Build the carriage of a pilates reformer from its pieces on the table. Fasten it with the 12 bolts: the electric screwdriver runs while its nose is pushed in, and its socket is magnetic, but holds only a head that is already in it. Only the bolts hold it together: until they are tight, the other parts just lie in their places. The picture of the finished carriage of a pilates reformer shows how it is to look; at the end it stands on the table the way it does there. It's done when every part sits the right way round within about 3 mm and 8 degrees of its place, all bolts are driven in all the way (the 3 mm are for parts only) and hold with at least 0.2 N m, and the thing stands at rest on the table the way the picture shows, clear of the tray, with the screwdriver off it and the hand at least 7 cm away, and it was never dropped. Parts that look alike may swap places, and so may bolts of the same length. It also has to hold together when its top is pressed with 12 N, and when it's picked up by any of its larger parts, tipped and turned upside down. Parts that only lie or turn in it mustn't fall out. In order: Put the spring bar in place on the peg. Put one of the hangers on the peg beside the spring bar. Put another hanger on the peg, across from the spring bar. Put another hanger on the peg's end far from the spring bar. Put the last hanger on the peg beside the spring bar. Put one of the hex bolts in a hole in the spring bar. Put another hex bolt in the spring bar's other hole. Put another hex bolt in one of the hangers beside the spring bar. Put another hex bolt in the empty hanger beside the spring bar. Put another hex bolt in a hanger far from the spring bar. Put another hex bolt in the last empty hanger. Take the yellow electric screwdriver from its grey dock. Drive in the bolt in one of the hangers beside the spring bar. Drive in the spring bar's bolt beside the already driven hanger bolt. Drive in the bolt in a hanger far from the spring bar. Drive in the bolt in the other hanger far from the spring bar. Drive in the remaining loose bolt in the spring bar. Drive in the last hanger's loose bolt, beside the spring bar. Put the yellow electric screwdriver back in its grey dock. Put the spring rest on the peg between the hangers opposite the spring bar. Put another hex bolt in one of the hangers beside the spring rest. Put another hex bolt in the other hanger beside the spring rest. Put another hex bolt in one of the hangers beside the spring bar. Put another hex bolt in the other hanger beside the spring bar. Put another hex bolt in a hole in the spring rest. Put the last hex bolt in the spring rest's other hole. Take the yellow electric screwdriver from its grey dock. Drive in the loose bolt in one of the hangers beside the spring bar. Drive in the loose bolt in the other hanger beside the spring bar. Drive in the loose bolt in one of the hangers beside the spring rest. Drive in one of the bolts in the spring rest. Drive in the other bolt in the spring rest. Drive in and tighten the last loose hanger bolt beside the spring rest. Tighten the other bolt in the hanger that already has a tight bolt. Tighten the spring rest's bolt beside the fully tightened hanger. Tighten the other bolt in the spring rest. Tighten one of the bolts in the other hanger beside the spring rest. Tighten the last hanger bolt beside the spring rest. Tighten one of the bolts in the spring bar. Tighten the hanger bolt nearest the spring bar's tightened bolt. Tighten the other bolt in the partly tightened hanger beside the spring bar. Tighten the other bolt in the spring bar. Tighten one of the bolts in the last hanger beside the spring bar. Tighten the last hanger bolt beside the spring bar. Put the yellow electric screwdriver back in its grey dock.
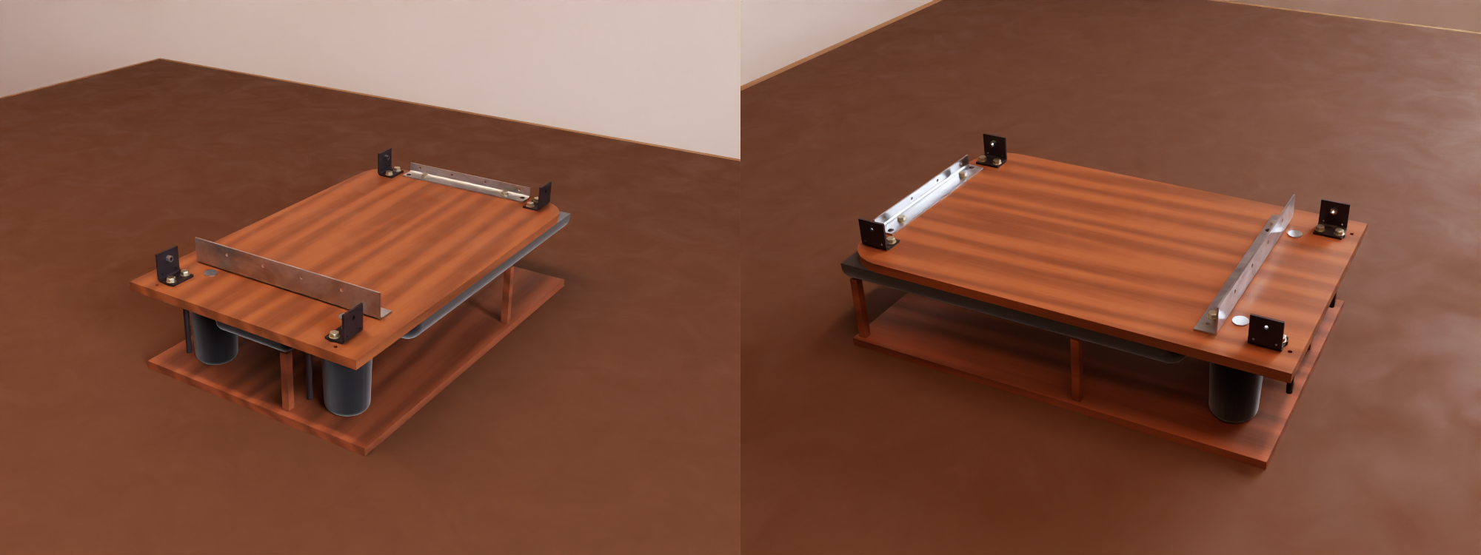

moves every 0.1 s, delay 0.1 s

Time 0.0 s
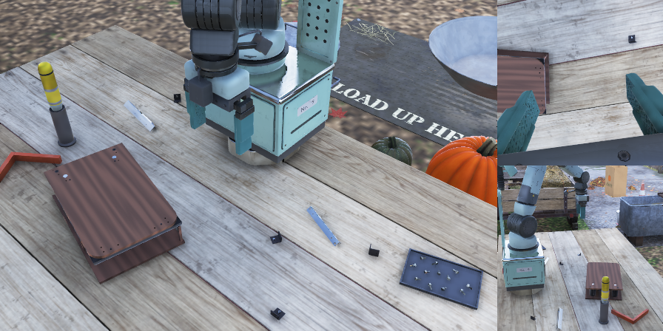C541 R489636422500600501574500433094e499539493

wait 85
R495502502500502500500
R489504504500504500500
R477508509500508500500
R465513515500512500500
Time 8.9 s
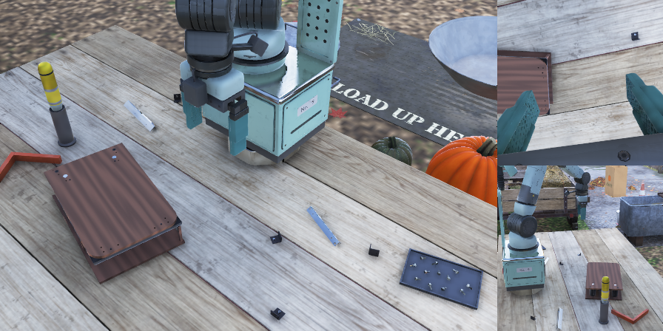C541 R486638423500600501572500430094e499539493

R457517520500515500500
R455519524500517500486
R455520528500518500500
R458519530500517500500
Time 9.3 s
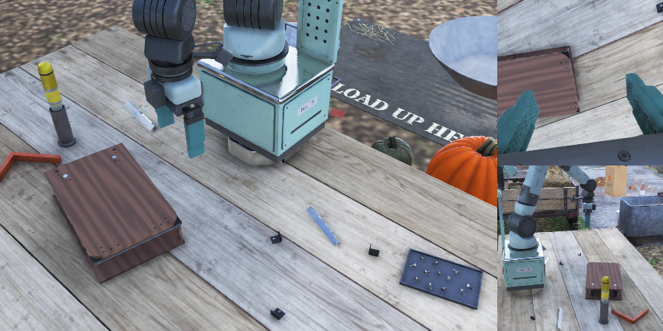C541 R469645431501600501555500416094e494539494

R459518531500517500500
R461518532500517501500
R462519534500517501500
R463520536500517500500
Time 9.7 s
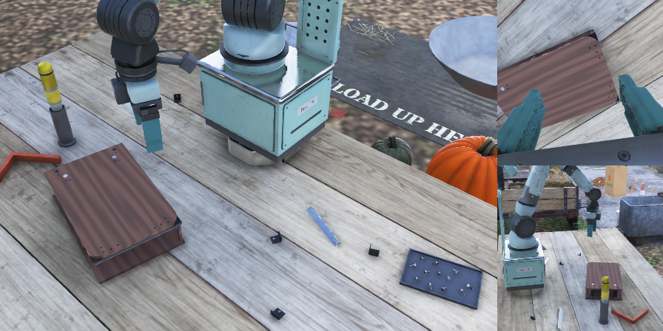C541 R452652444501600500533500406080e489540495

R466519537500517500500
R467518539501518500500
R470518541501518500500
R474519542500517500500
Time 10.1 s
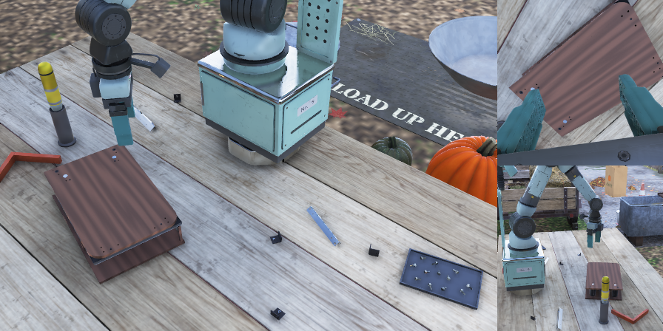C541 R438660459501600501509500400080e482541495

R477521544500517501500
R480521544500517501500
R482522546500517500500
R485523547500517500500
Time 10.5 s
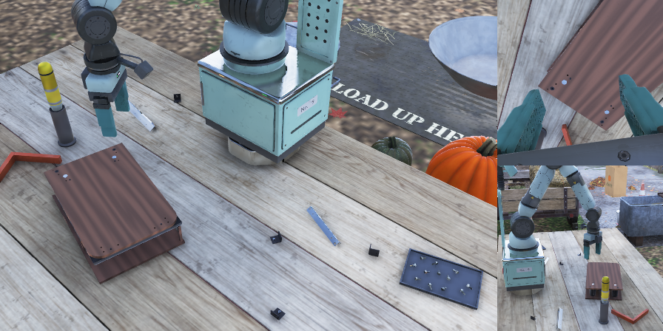C541 R429668477501600500485500401080e474543497

R488524550500517500500
R491522549500517501500
R493522549501517500500
R496523550501517500500
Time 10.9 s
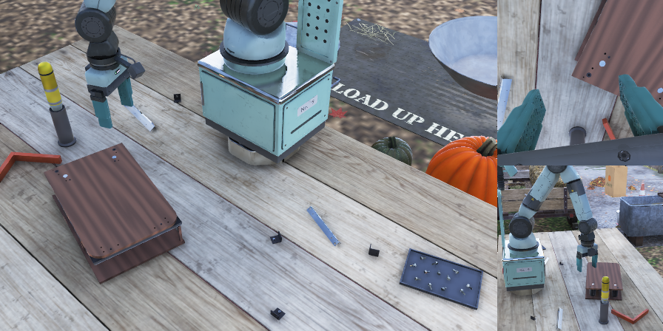C541 R425678497501600499461500408080e464546501

R499524549500517500500
R501526550500518500500
R503526548500517500500
R507525547500517500500
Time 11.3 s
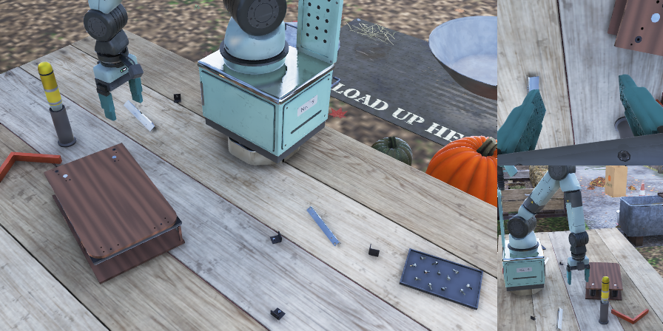C541 R424688517501600499440500420080e451551511

R510524547500517500500
R511523544501516501500
R510518533501512501500
R509513522500509500500
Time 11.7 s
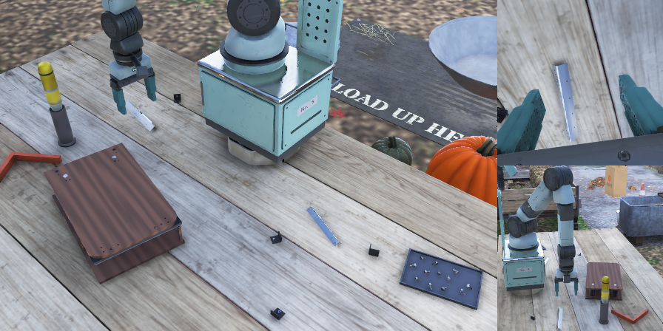C541 R428698536501600500423500436080e441557530

R505507512
R502503505500502500500
hold
hold
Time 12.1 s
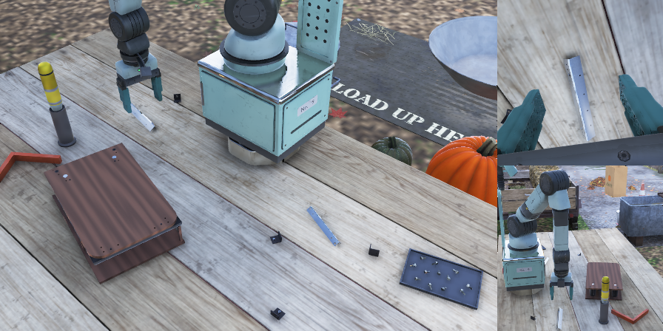C541 R430700540501600499419500441080e439560539

hold
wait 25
R496501502
R490502505
R479504512
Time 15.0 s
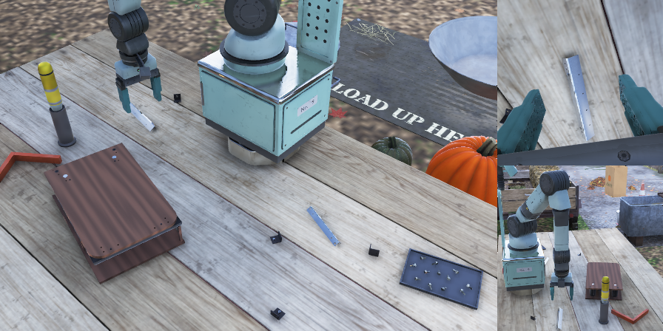C541 R429701540501600499419500441080e439561539

R468507518501500499460
R461510524501500499460
R461512527501500499460
R473514530500500500465
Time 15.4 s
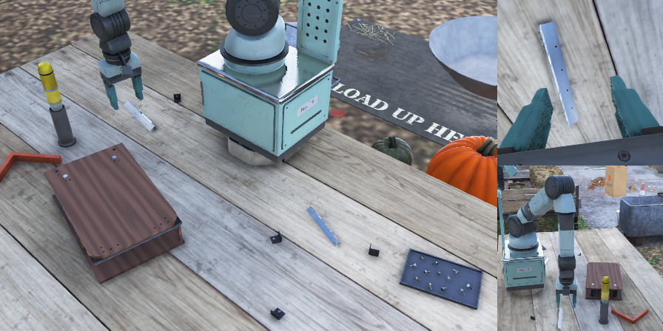C541 R415704548502600500419502441056e434565536

R490516530500499500500
R507518525
R519518516501500500500
R520518508
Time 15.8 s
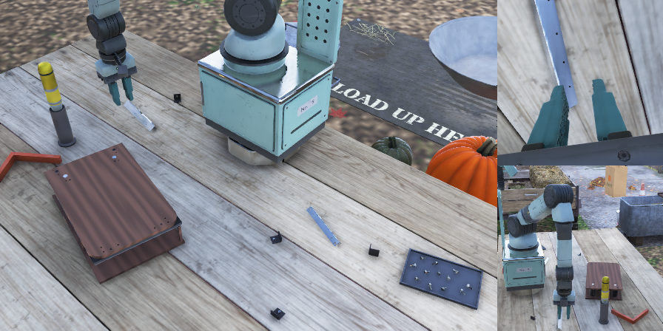C541 R413711559502600500420502440028e430573544

R512516504
R505513501
R501510500
R501507500
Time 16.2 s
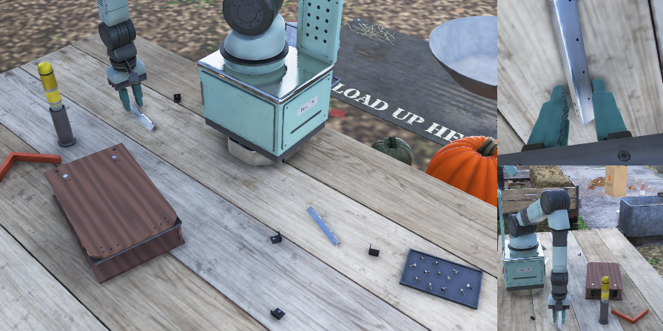C541 R417717561502600501420502440028e429577551

R500504500
R500502500
hold
hold
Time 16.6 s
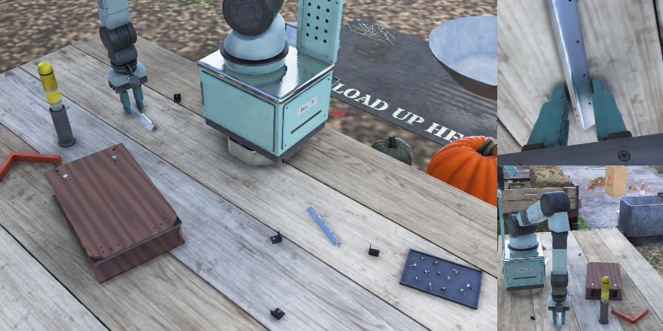C541 R417718561502600501420502440028e428579552

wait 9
R500502500
R500504500
R500505500
R500504500
hold
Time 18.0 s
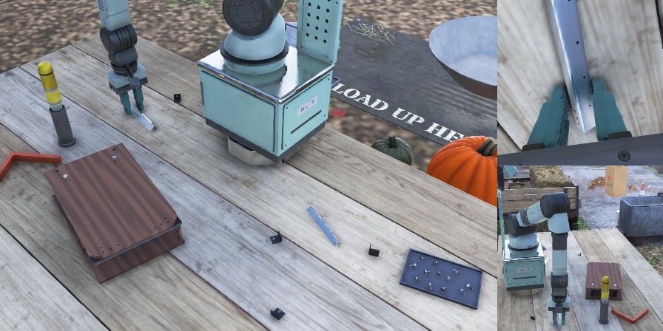C541 R417719561502600501420502440028e427580552

R500503500501499500500
R500503500501499500496
hold
hold
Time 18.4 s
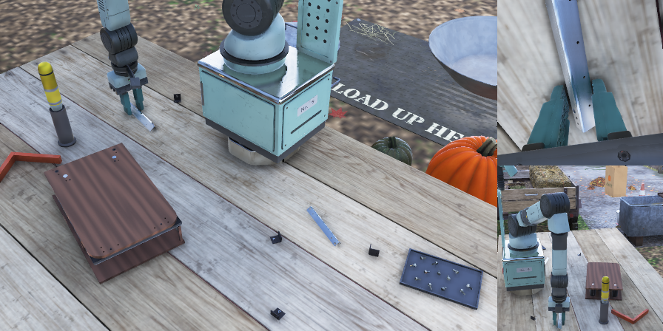C541 R417719561502600501420502440028e427580552

hold
R501503500500500499490
R501503500500500499490
hold
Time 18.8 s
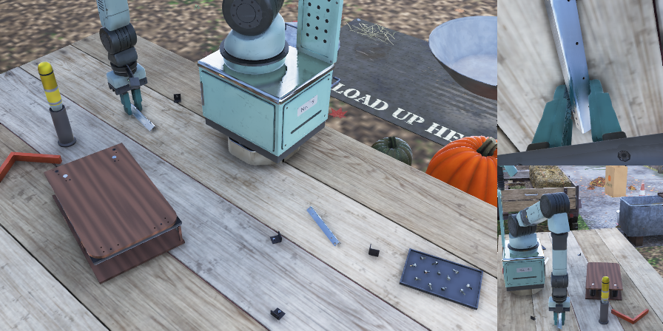C541 R417719560502600501420502440023e427580552

hold
hold
hold
R502502501
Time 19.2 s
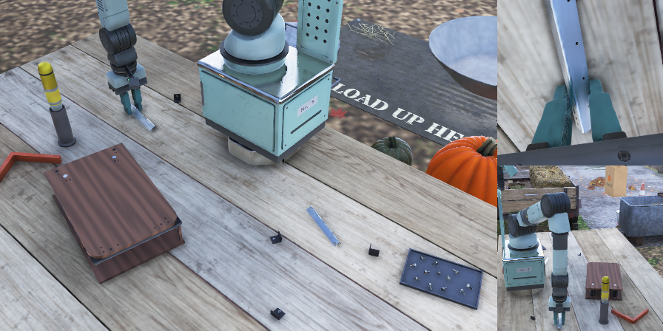C541 R417719560502600501420502440023e427580552

R502499501
R501497501
R500498500500501500500
R500498500
